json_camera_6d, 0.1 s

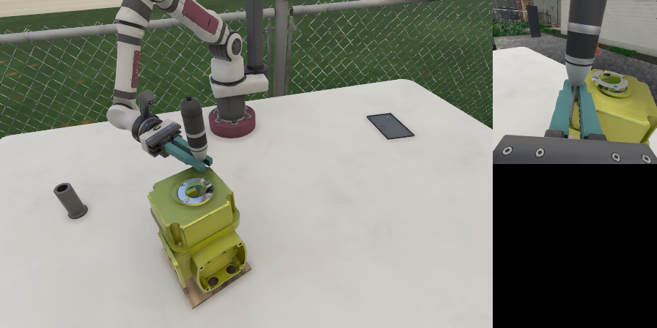R -86 -2 550, 81 47 -36, -58 56 -59, 10. Camera 561, -4 -76 -65
{"arm": {"position": [-0.086, -0.002, 0.550], "rotation": [0.073, -0.686, -0.724, -0.583, 0.560, -0.589], "gripper": 0.010}}

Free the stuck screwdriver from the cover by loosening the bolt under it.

{"arm": {"position": [-0.086, -0.002, 0.549], "rotation": [0.086, -0.700, -0.709, -0.540, 0.565, -0.624], "gripper": 0.000}}
